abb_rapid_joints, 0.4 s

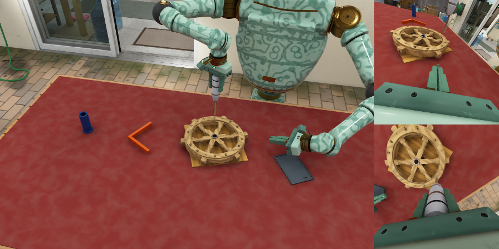R joints 105 48 -98 125 -120 101 -117, 396 -179 214, 1 1 -100, -30 -95 -1, 37. L joints 55 41 -75 76 -60 68 -120, 457 96 64, -15 -92 -37, -99 15 1, 2. Torso joints 309. Base. Camera 1419 131 985, -67 -29 -68, -39 92 -1
T_ROB_R: MoveAbsJ [104.6,47.9,-98.5,125.3,-120.4,101.4,-116.6], vmax, fine, tool0;
T_ROB_R: g_MoveTo 36.7;
T_ROB_L: MoveAbsJ [54.7,40.7,-75.0,76.4,-60.1,67.6,-120.3], vmax, fine, tool0;
T_ROB_L: g_MoveTo 1.6;
Set_torso [308.8];
Set_base [0.0,0.0,0.0];

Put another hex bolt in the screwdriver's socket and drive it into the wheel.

T_ROB_R: MoveAbsJ [104.6,47.9,-98.4,125.3,-120.2,101.5,-116.6], vmax, fine, tool0;
T_ROB_R: g_MoveTo 27.0;
T_ROB_L: MoveAbsJ [56.1,33.1,-77.2,61.6,-60.7,85.6,-137.5], vmax, fine, tool0;
T_ROB_L: g_MoveTo 0.3;
